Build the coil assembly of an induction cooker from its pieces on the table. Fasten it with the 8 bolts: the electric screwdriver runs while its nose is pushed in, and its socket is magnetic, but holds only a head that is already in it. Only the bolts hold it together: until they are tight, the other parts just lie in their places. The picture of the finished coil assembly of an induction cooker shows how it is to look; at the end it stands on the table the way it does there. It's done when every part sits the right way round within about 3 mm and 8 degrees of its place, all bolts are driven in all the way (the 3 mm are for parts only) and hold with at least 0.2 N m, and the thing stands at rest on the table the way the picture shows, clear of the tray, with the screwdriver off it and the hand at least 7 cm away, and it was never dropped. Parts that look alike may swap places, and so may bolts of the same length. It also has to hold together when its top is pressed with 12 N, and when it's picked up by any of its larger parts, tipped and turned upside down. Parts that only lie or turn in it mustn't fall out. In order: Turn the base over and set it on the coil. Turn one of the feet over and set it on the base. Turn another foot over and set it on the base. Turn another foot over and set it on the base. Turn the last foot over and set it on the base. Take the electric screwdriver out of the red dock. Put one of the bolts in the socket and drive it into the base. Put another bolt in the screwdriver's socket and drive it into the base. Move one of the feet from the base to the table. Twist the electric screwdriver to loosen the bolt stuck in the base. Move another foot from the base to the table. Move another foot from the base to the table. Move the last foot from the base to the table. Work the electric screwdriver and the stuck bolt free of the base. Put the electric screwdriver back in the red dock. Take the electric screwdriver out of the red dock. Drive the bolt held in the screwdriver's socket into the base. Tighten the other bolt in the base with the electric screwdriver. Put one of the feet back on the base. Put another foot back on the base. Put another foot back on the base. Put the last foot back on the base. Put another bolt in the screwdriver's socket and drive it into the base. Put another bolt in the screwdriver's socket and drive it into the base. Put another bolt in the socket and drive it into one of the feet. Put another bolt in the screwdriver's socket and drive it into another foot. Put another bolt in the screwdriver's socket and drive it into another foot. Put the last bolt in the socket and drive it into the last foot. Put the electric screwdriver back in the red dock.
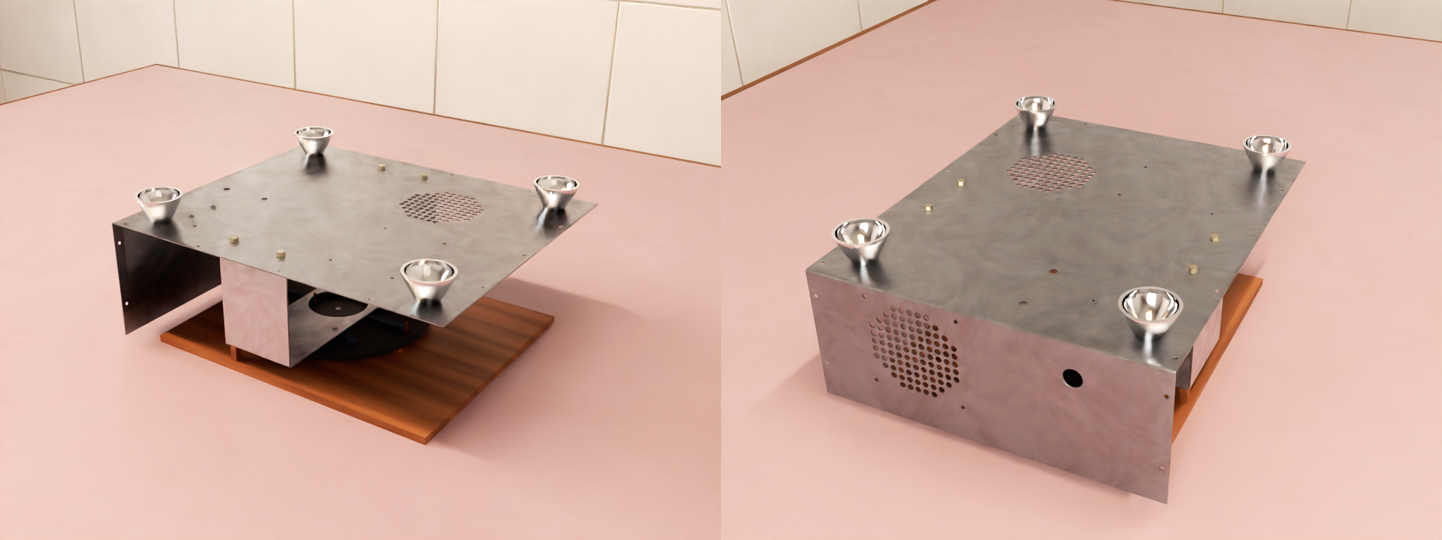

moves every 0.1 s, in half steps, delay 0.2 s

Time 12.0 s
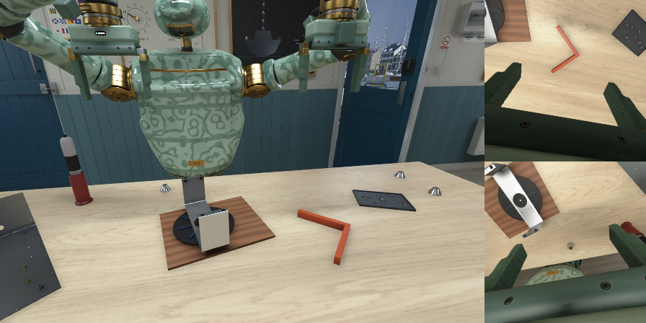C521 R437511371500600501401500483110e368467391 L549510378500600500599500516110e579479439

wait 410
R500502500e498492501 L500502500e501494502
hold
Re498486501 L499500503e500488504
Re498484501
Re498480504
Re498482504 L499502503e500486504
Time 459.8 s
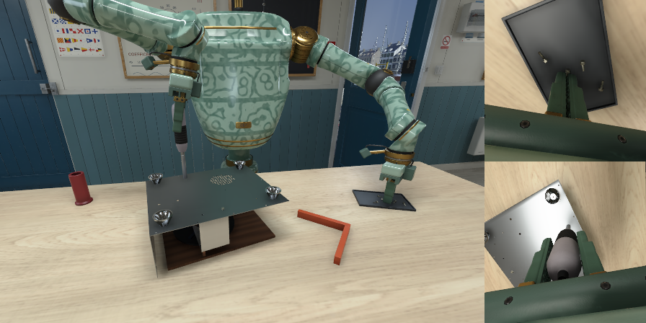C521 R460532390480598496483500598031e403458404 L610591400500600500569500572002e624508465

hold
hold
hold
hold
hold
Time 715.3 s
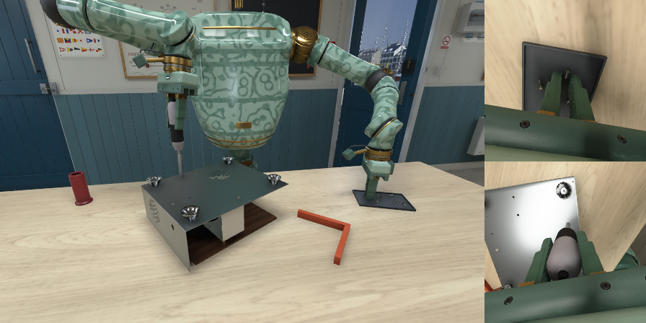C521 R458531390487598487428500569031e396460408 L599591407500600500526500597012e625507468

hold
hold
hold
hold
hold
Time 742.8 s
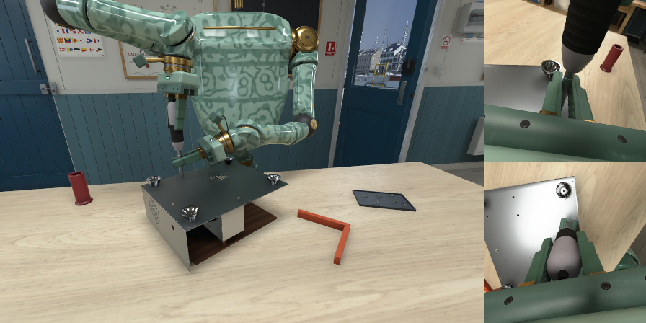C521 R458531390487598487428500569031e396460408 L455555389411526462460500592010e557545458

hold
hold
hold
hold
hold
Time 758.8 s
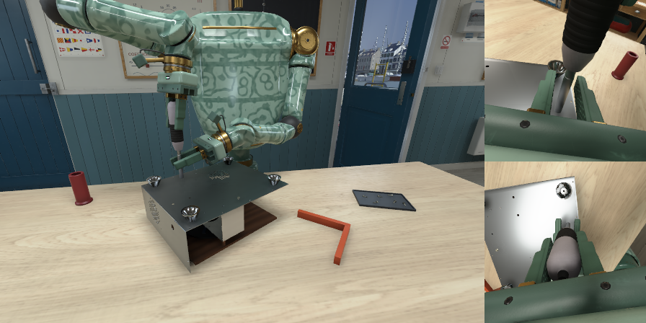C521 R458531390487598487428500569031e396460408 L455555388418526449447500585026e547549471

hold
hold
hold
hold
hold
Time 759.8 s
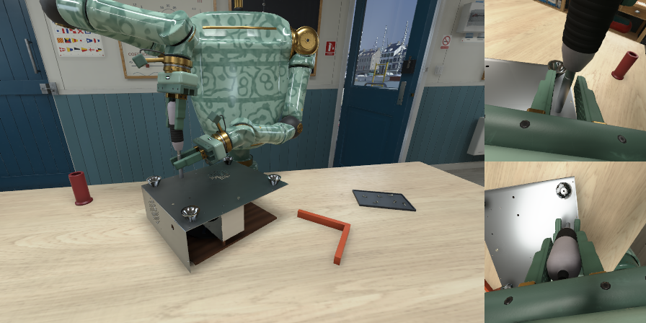C521 R458531390487598487428500569031e396460408 L455555388418526449447500585026e547549471

hold
hold
hold
hold
hold
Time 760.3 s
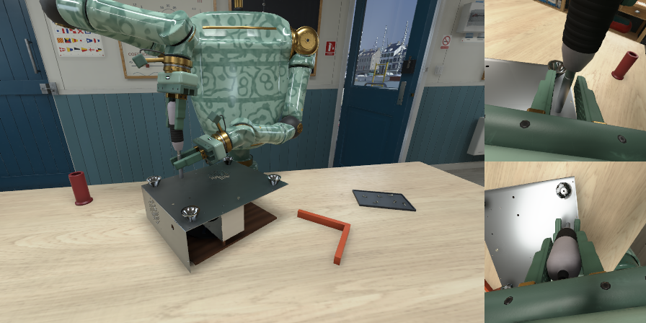C521 R458531390487598487428500569031e396460408 L455555388418526449447500585026e547549471

hold
hold
hold
hold
hold
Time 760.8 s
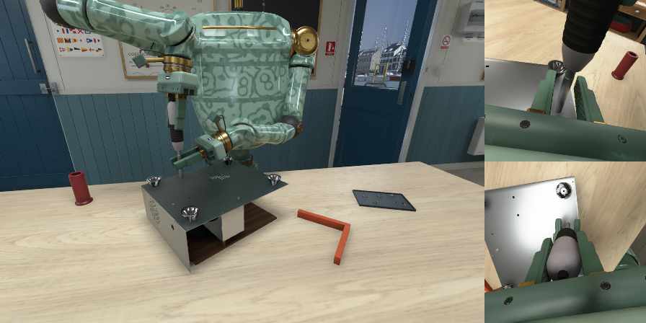C521 R458531390487598487428500569031e396460408 L455555388418526449447500585026e547549471

hold
hold
hold
hold
hold
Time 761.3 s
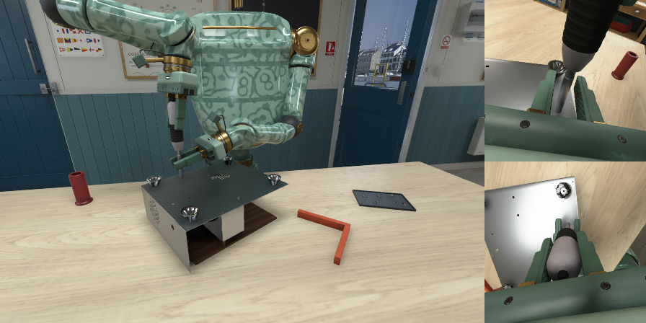C521 R458531390487598487428500569031e396460408 L455555388418526449447500585026e547549471

hold
hold
hold
hold
hold
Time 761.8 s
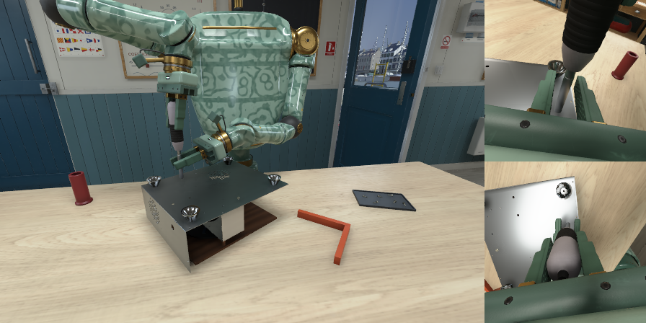C521 R458531390487598487428500569031e396460408 L455555388418526449447500585026e547549471

hold
hold
hold
hold
hold
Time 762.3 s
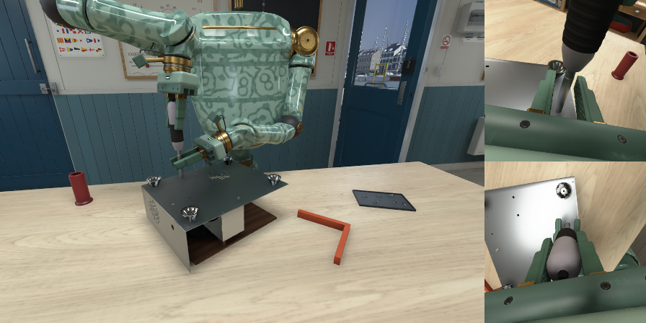C521 R458531390487598487428500569031e396460408 L455555388418526449447500585026e547549471

hold
hold
hold
hold
R500494500
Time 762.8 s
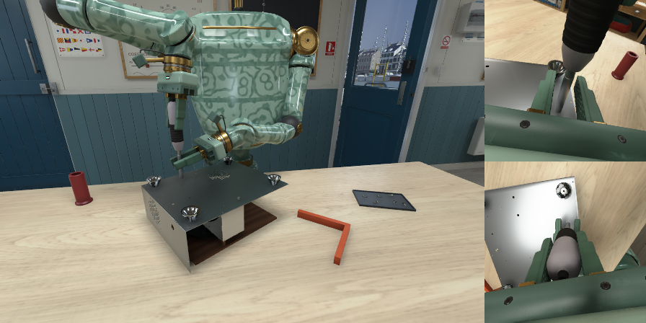C521 R458531390487598487428500569031e396460408 L455555388418526449447500585026e547549471

hold
hold
hold
hold
hold
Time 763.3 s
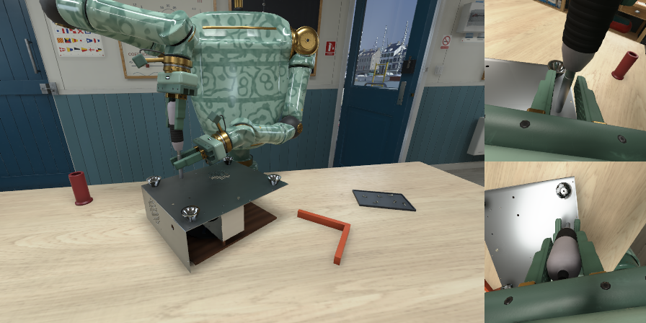C521 R458531390487598487428500569031e396460408 L455555388418526449447500585026e547549471

hold
hold
hold
hold
hold
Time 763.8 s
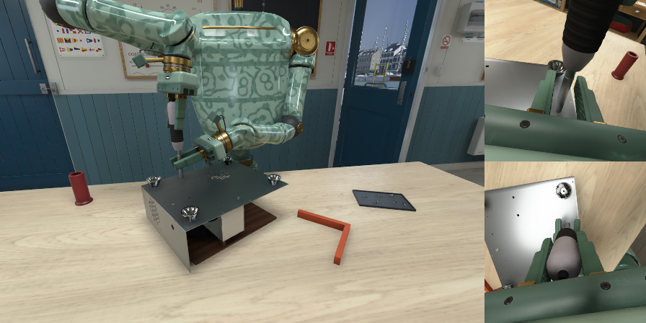C521 R458531390487598487428500569031e396460408 L455555388418526449447500585026e547549471

hold
hold
hold
hold
hold
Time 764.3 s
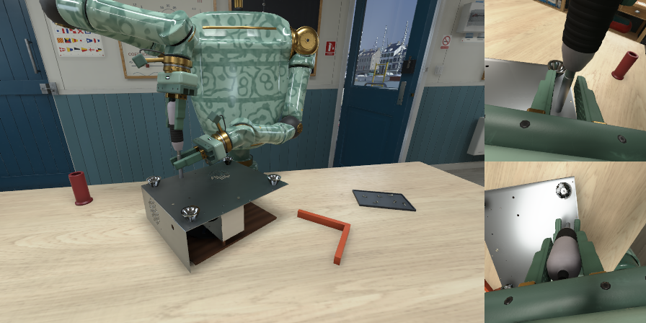C521 R458531390487598487428500569031e396460408 L455555388418526449447500585026e547549471

hold
hold
hold
hold
hold
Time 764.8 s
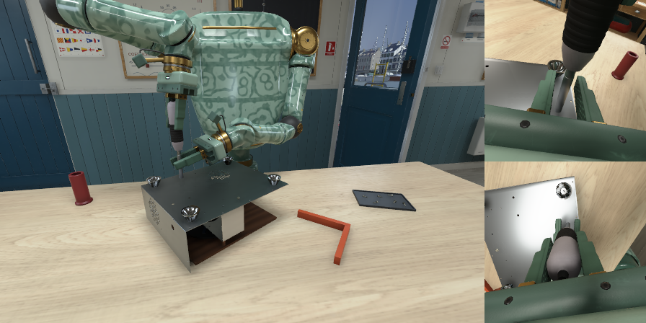C521 R458531390487598487428500569031e396460408 L455555388418526449447500585026e547549471

hold
hold
hold
hold
hold
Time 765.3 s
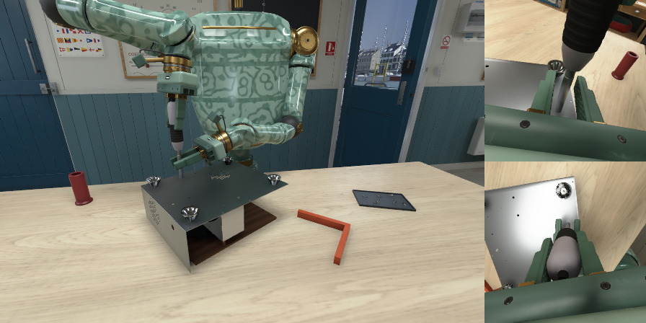C521 R458531390487598487428500569031e396460408 L455555388418526449447500585026e547549471

hold
hold
hold
hold
hold
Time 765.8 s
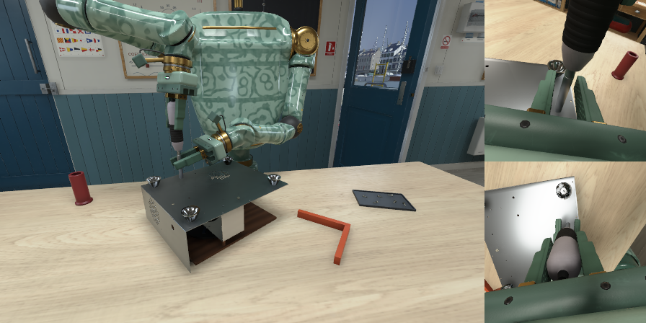C521 R458531390487598487428500569031e396460408 L455555388418526449447500585026e547549471

hold
hold
hold
hold
hold
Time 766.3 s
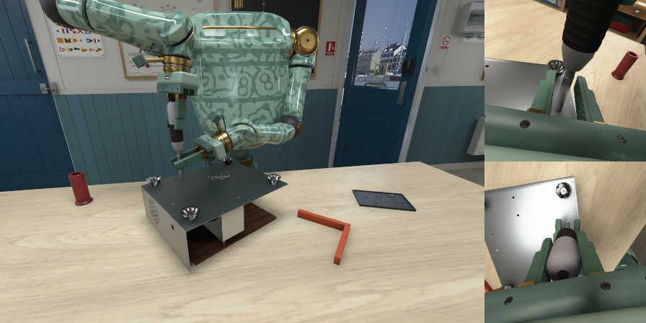C521 R458531390487598487428500569031e396460408 L455555388418526449447500585026e547549471

hold
hold
hold
hold
hold
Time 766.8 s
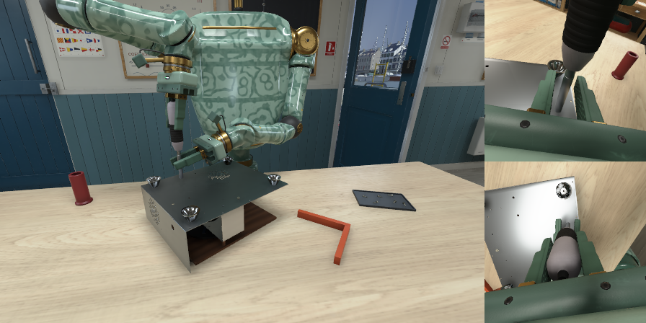C521 R458531390487598487428500569031e396460408 L455555388418526449447500585026e547549471

hold
hold
hold
hold
hold
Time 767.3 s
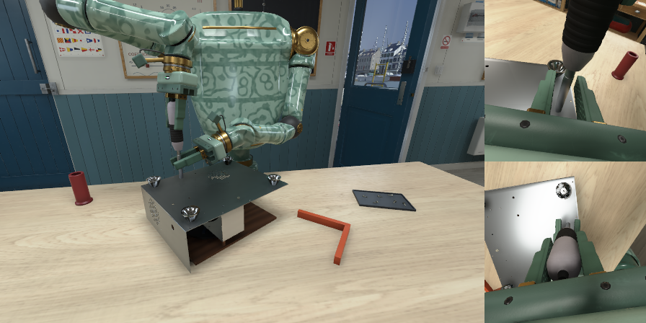C521 R458531390487598487428500569031e396460408 L455555388418526449447500585026e547549471

hold
hold
hold
hold
hold
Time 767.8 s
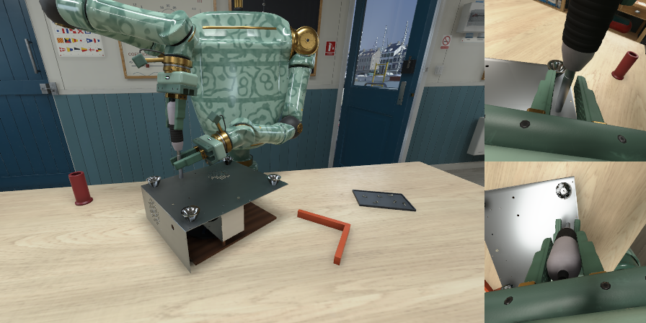C521 R458531390487598487428500569031e396460408 L455555388418526449447500585026e547549471

hold
hold
hold
hold
hold
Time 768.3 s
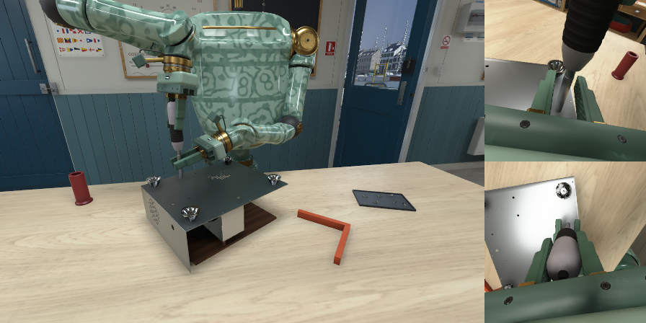C521 R458531390487598487428500569031e396460408 L455555388418526449447500585026e547549471

hold
hold
hold
hold
hold
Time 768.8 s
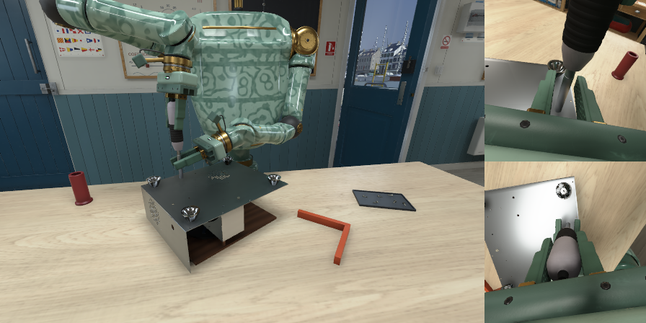C521 R458531390487598487428500569031e396460408 L455555388418526449447500585026e547549471

hold
hold
hold
hold
hold
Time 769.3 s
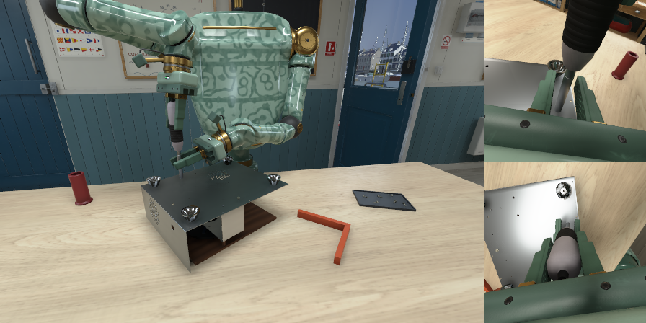C521 R458531390487598487428500569031e396460408 L455555388418526449447500585026e547549471

hold
hold
hold
hold
hold
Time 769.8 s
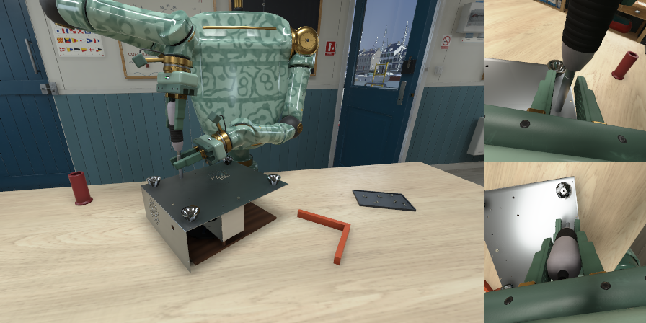C521 R458531390487598487428500569031e396460408 L455555388418526449447500585026e547549471

hold
hold
hold
hold
hold
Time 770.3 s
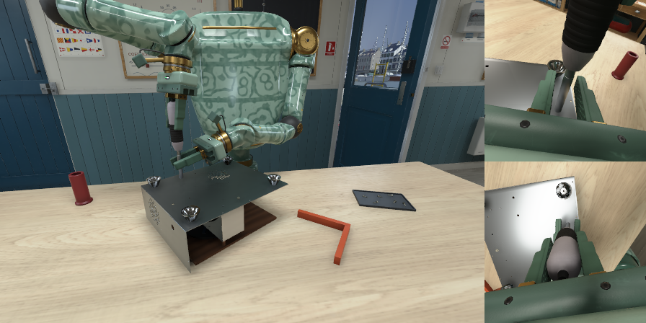C521 R458531390487598487428500569031e396460408 L455555388418526449447500585026e547549471

hold
hold
hold
hold
hold
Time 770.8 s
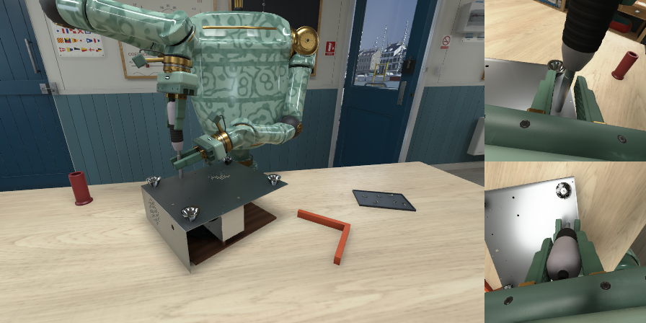C521 R458531390487598487428500569031e396460408 L455555388418526449447500585026e547549471

hold
hold
hold
hold
hold
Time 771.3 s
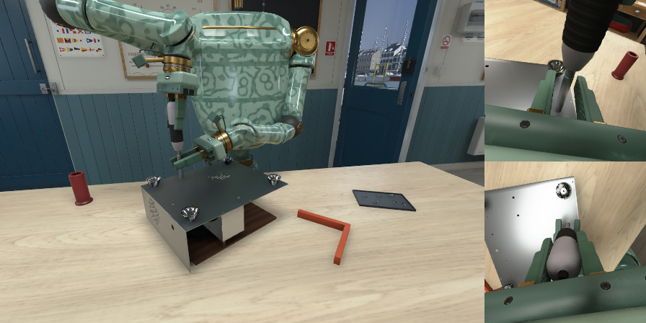C521 R458531390487598487428500569031e396460408 L455555388418526449447500585026e547549471

hold
hold
hold
hold
hold
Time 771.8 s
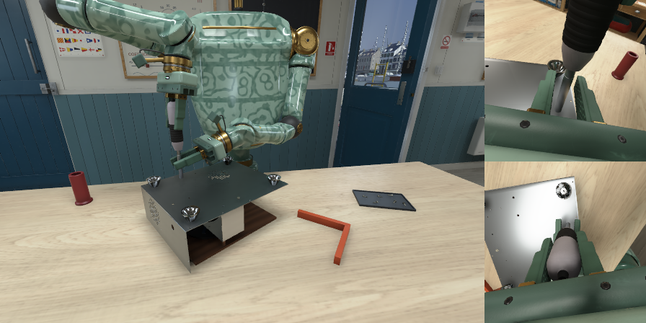C521 R458531390487598487428500569031e396460408 L455555388418526449447500585026e547549471

hold
hold
hold
hold
R501496502
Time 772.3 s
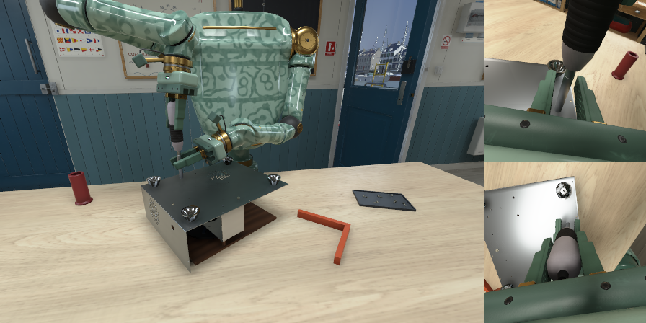C521 R458531390487598487428500569031e396460408 L455555388418526449447500585026e547549471

hold
hold
hold
hold
hold
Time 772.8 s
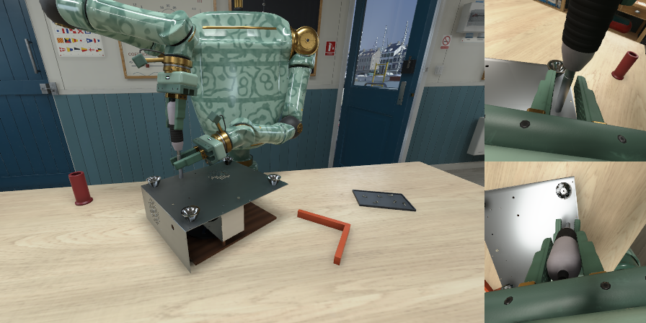C521 R458531390487598487428500569031e396460408 L455555388418526449447500585026e547549471

hold
hold
hold
hold
hold
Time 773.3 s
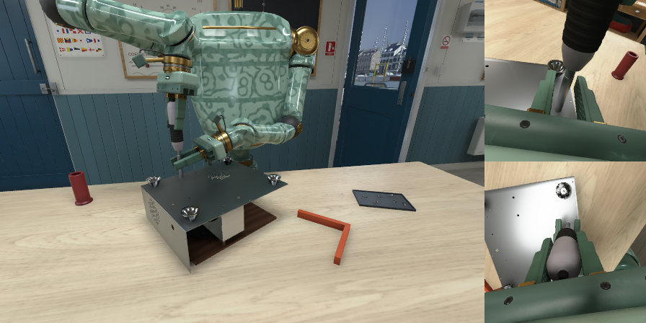C521 R458531390487598487428500569031e396460408 L455555388418526449447500585026e547549471

hold
hold
hold
hold
hold
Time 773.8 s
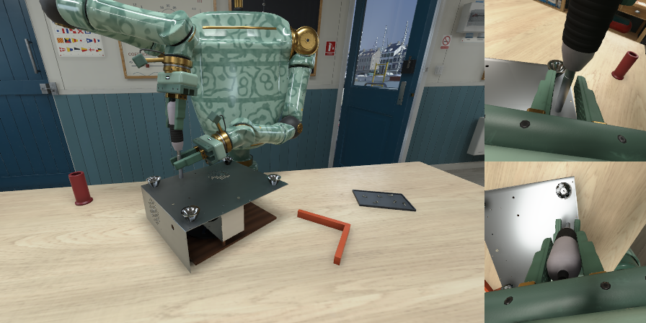C521 R458531390487598487428500569031e396460408 L455555388418526449447500585026e547549471

hold
hold
L501498502500500500488
L502498499
hold
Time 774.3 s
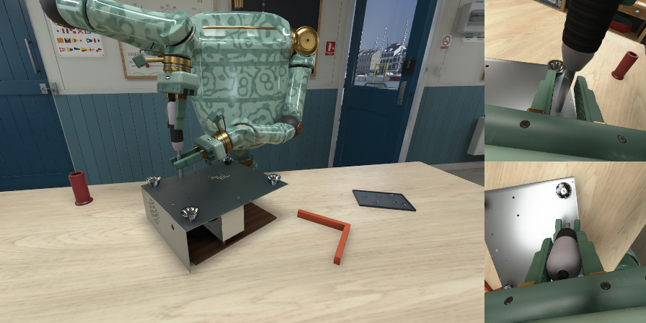C521 R458531390487598487428500569031e396460408 L455555388418526449447500585014e547549471

L503500498
L501500497
L495498491
L490498487
L486498488
